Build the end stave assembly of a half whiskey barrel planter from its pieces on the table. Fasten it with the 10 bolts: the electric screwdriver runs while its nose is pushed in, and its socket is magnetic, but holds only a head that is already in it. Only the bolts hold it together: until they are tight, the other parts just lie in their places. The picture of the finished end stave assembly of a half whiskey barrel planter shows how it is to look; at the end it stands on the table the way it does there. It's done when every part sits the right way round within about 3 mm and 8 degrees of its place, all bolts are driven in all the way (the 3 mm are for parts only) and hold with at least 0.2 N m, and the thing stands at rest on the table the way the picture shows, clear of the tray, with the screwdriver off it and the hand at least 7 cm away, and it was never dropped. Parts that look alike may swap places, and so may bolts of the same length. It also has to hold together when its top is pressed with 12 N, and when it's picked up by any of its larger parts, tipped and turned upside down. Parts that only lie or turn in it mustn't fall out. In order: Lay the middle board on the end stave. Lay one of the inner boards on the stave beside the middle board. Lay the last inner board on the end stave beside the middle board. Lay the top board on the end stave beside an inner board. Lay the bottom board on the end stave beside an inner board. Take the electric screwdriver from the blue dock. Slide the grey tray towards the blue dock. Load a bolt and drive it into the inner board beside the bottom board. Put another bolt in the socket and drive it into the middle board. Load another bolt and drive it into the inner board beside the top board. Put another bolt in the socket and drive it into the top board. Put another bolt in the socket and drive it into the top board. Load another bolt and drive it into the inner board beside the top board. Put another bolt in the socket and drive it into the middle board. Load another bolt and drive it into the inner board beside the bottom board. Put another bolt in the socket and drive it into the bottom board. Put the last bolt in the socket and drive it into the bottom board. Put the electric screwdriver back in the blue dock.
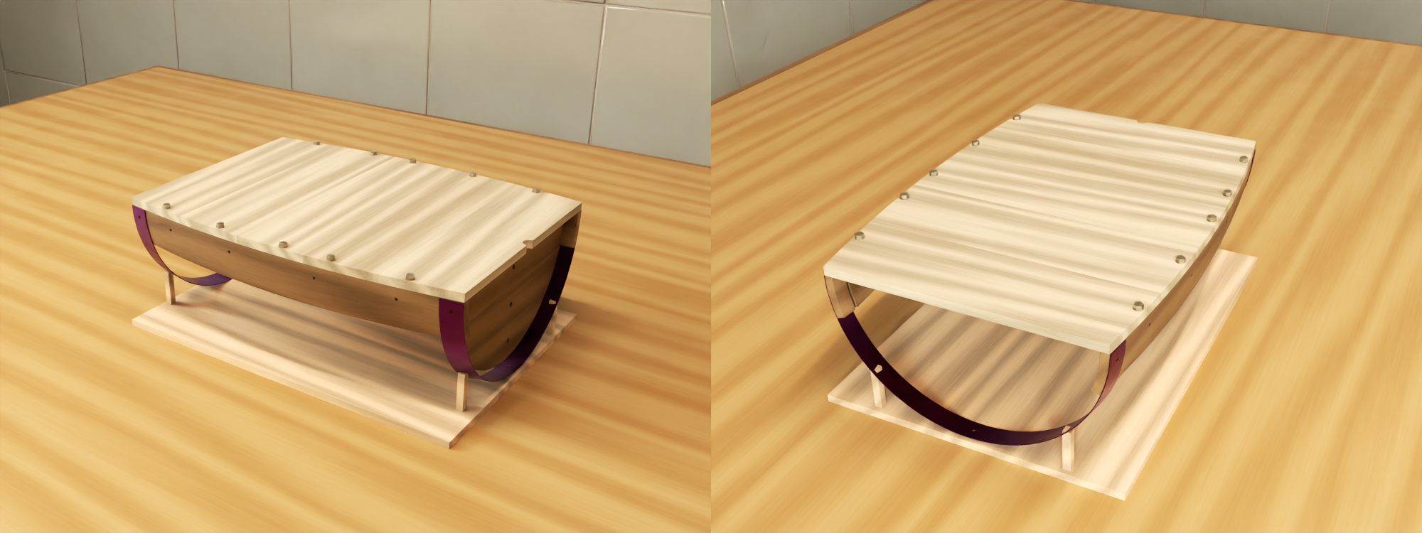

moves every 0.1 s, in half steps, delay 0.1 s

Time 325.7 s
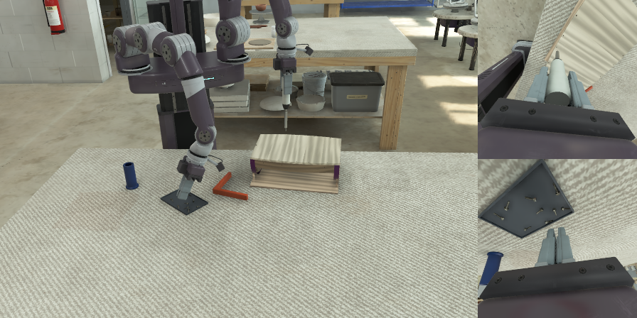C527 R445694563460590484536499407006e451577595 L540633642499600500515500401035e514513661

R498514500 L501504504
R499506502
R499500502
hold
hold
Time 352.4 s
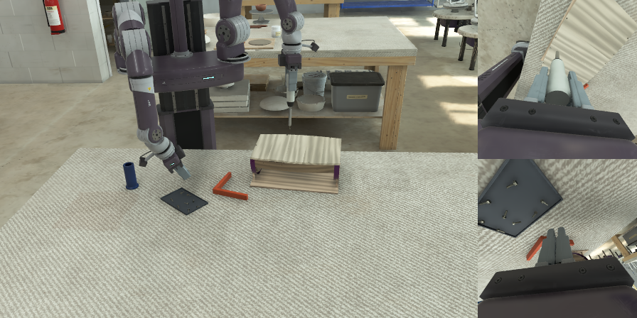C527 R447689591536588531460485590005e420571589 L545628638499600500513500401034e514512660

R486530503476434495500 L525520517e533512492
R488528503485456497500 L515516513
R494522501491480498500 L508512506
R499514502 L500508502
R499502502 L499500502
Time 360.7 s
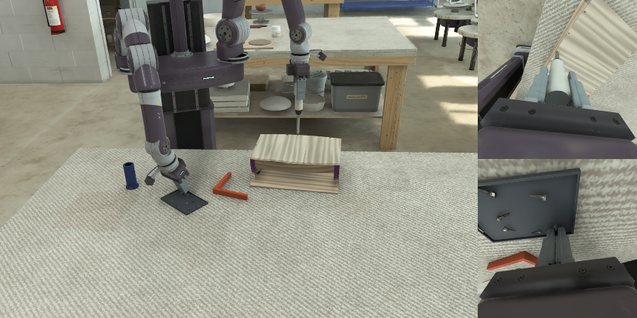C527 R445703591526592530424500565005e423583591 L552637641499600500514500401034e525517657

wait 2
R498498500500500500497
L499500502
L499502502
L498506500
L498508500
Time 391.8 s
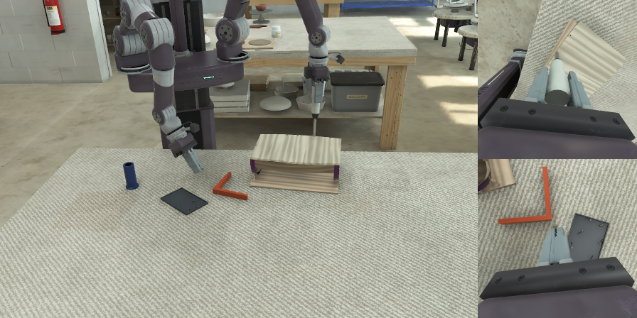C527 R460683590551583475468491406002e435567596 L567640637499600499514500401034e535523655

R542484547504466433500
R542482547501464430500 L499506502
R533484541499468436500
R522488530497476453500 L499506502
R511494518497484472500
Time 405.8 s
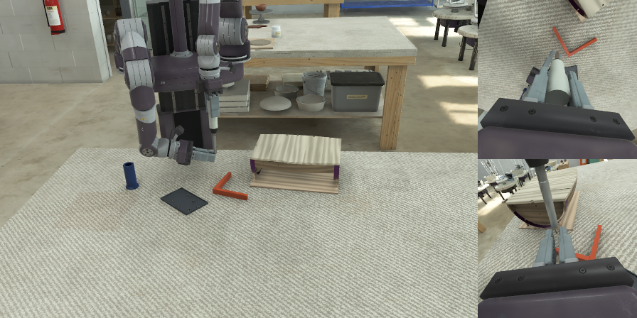C527 R472677604596527505506500400011e419594589 L474636604500600500539500408034e482518638

R468498493469502516500 L521474509
R466500488449500527500 L538468513500502500500
R471500484433494539500 L553466516500504500500
R475498483425486545500 L562470518500506498500
R479498482424478549500 L568474518500506498500
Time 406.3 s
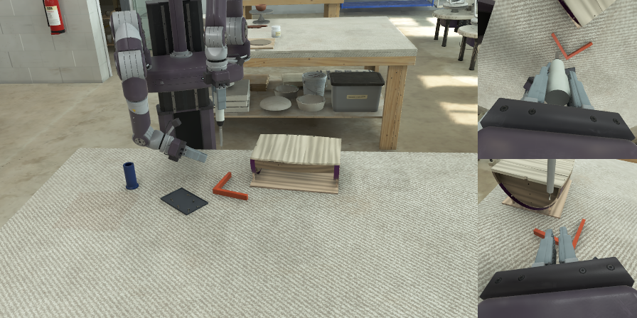C527 R464677601589545492510465407011e416585590 L481629607499600501537501407034e488514644

R483498480424470551500 L569478520
R484496477426462553500 L571482520500504498500
R487494479429458554500 L571486520500506498500
R491494480433456555500 L569488520500506498500
R495496479438452556500 L571488522500504498500
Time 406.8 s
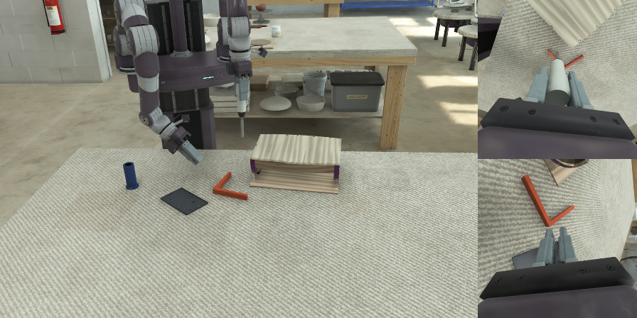C527 R459677595566570473558430459011e426569598 L501625611499600500532500405034e496510651

R497498480440448560500 L573490521501504498500
R498500482447446560500 L571492520501506498500
R500502482455442558500 L571492520500506498500
R502504481464436556500 L573494519500504498500
R503506485476428555500 L571496520501504498500
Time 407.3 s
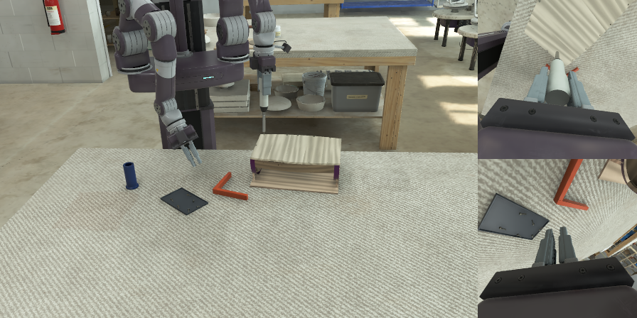C527 R458677589542581460590469530011e438561608 L520623616499600500528500404034e503510655

R501510485485422555500 L571496520501506498500
R501512485489418550500 L571496520500506498500
R501512487493416547500 L571498520500504498500
R500514490496414544500 L571500522500504498500
R499510494500430533500 L556500519501504498500
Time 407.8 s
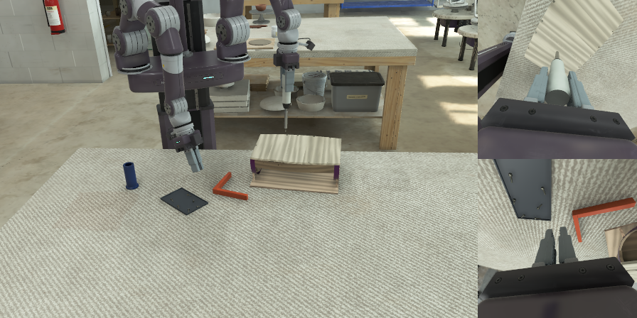C527 R459680585525593472546514588011e440558607 L540623621499600500524500403034e512511655

R498504499500466516500e514500482 L527498510
Re521496476 Le504500499
Re519498477
Re514500482 Le497506505
Re514498482
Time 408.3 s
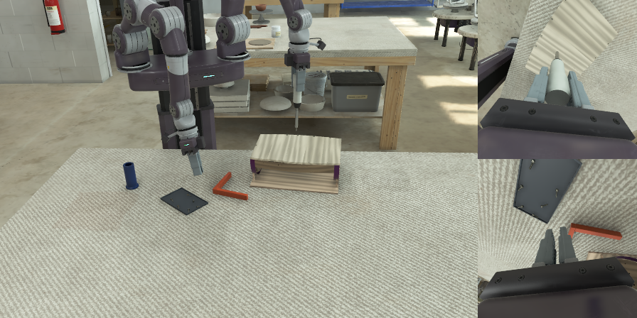C527 R459682584518596479513519597011e444558602 L548623624499600501522501403034e517512654

R497500503500496500497 L501498504e499506504
R498506499503466512507e506502484 L527498508498502500500
R493514496505432528500 L553502516500504500500e530516503
R494514491507422527497 L562504516500504498500
R493514496512426522500 L554506518500504498500
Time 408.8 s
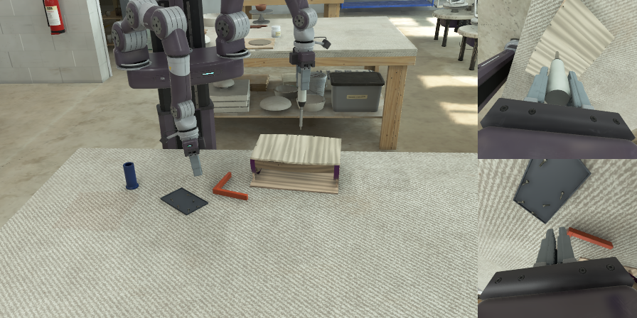C527 R459684583513598484485518597008e447558598 L554623625499600500521500402034e520513654

R494506493511438518506e510508481 L545502514500504498500
R493506496507458513500 L529502509e522510497
R496506499505472505500 L518502506
R494504501507478502500 L510500508
R496500499507480502500 L512496505
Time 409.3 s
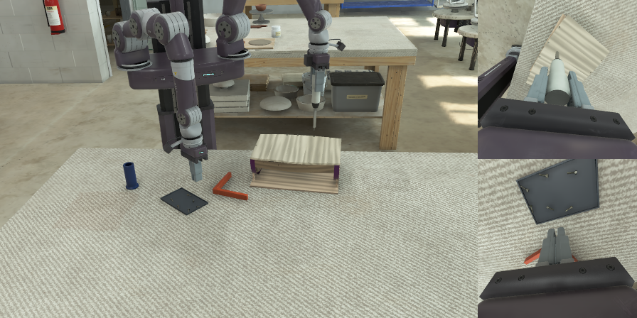C527 R458687582502600496437504577004e448561594 L566626628499600500518500402034e527517654

R496504499506480501500 L512500505500502500500
R498504499505480503500 L512500505
R496502499505478503500 L512500505
R496502499505478503500 L512500505
R493506498509464504500 L518502506500502498500
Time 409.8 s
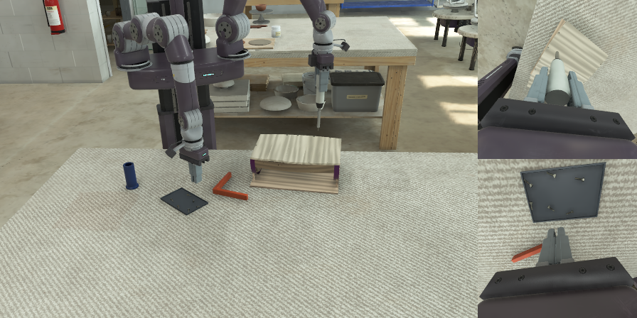C527 R457688581499600502422498563004e447563593 L570627629499600500517500401034e530518654

R488512495520436505500 L531508511
R486516493525424502500 L538514513500502500500
R486516491525432492500 L533516510500504500500
R489518490521452485500 L522512507
R490524494516470482500 L512510505
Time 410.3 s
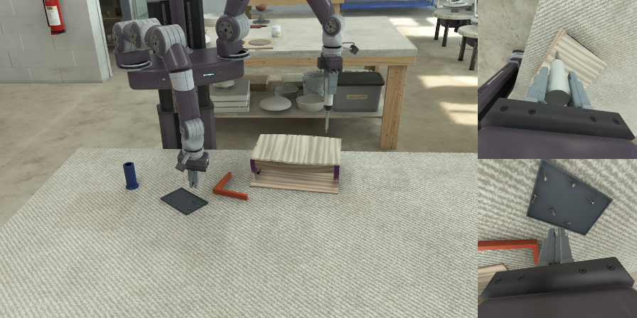C527 R455692579493598518401491512004e445570589 L578631631499600500515500401034e536522654

R494522499509484486500 L505508505
R496516501504494493500 L501506504
R498510500
L499498502
hold
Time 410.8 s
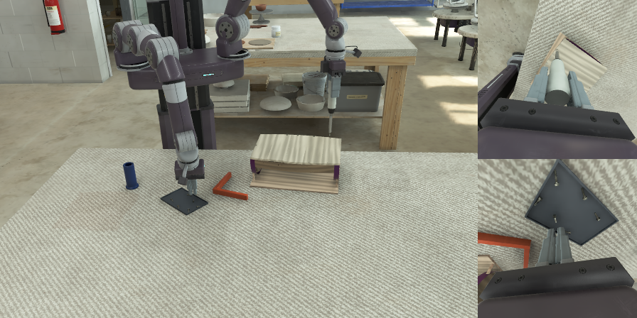C527 R454697578499597526400500497004e440577586 L581634632499600500515500401034e539525654

hold
hold
hold
hold
hold
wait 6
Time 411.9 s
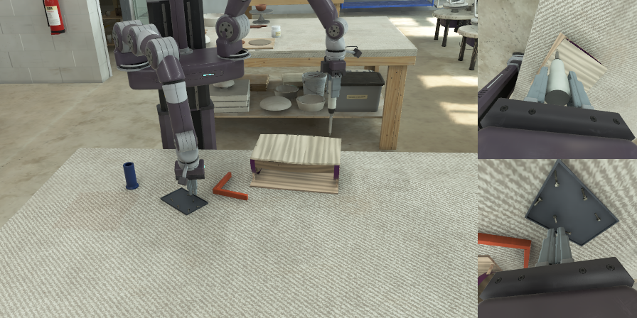C527 R454697578499597526400500497004e440577586 L581634632499600500515500401034e539525654

hold
hold
hold
hold
hold
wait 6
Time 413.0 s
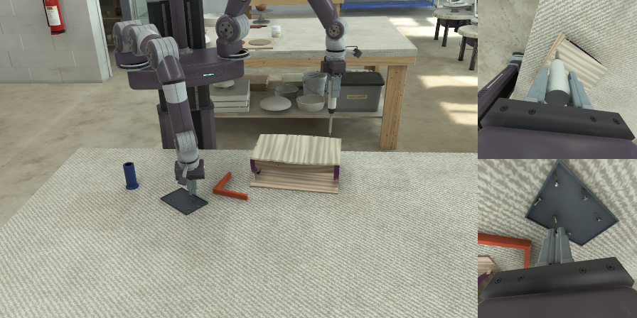C527 R454697578499597526400500497004e440577586 L581634632499600500515500401034e539525654

hold
hold
hold
hold
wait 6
R497504503 L500500502
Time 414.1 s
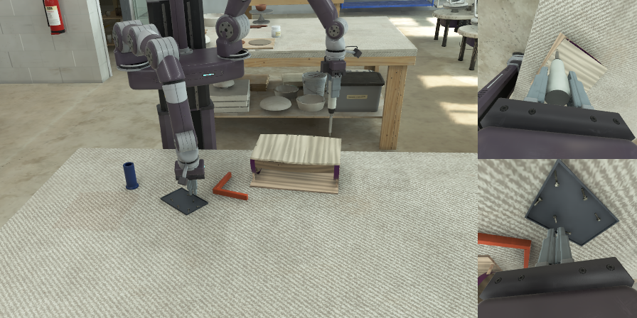C527 R454697578499597526400500497004e440577586 L581634632499600500515500401034e539525654

R498512500 L503506503
R498518499500502500500 L503508503
R498522499 L500506502
R498520499 L498502500
R498514500 L496500501
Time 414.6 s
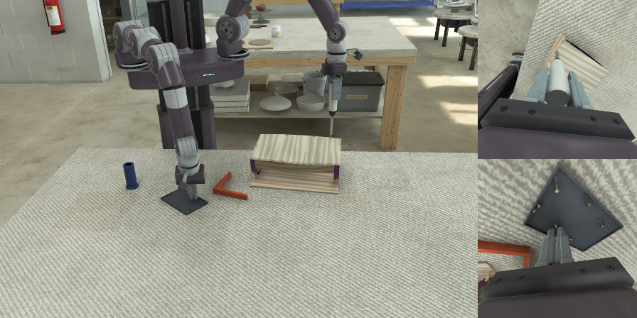C527 R453702578499596526400499498004e440582586 L582636632499600500515500401034e540526653

R498506500 L497500503
R499504502 L499502502
hold
hold
hold
hold
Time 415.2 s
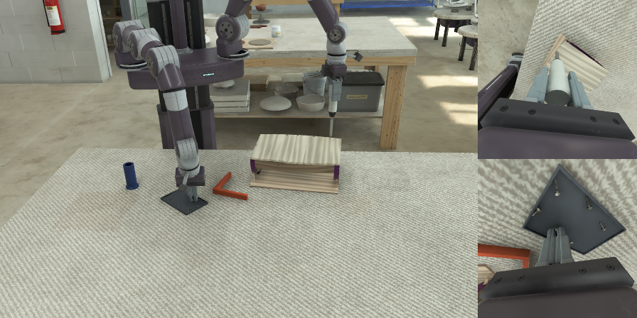C527 R454703578499597526400500498004e440584586 L582637632499600500515500401034e541527653

hold
hold
R499502502
R499498502
R499496502
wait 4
